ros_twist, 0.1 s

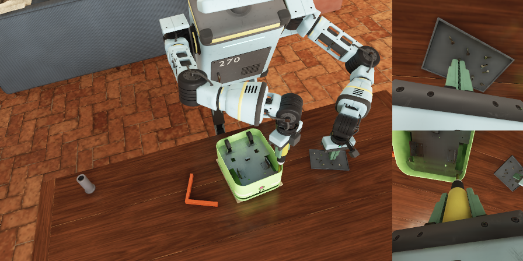R 567 -6 1006, 0 0 -100, -49 87 0, 36. L 517 258 775, 0 0 -100, -14 -99 0, 2. Base. Camera 1095 -323 1862, -64 5 -77, 23 97 -13

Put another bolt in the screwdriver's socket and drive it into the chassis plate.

right_twist: {linear: {x: 0.000, y: -0.008, z: -0.002}, angular: {x: 0.02, y: -0.02, z: -0.01}}
right_gripper: {position: 0.026}
left_twist: {linear: {x: 0.000, y: 0.000, z: 0.000}, angular: {x: 0.00, y: 0.00, z: 0.00}}
left_gripper: {position: 0.000}
cmd_vel: {linear: {x: 0.000, y: 0.000}, angular: {z: 0.00}}
